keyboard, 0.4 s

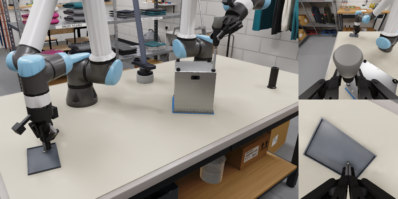R -348 489 771, 0 100 1, -85 -1 53, 0. L 270 179 1075, -66 57 -49, -59 0 80, 29. Camera 521, 0 39 92, 100 0 0

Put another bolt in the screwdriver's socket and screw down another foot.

L> a1 f3 s1 x10
